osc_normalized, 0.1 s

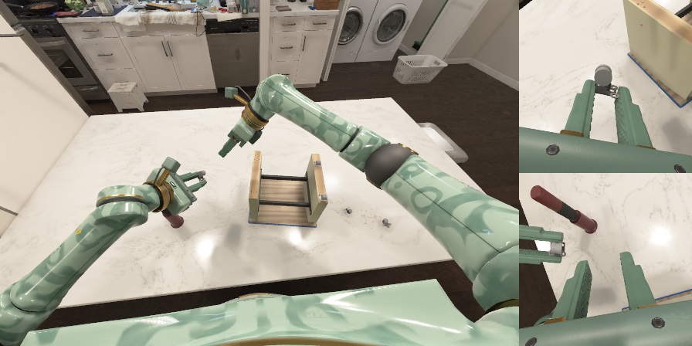R 512 50 290, -2 65 -76, 92 -29 -27, 31. L 440 134 247, 68 -43 -59, -72 -57 -40, 22. Base. Camera 117 -7 679, 60 -6 -79, -11 -99 0

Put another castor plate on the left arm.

[0.000, 0.000, 0.000, 0.000, 0.000, 0.000, 0.44, 0.082, -0.077, 0.003, -0.015, -0.130, 0.068, 1.00, 0.000, 0.000, 0.000]
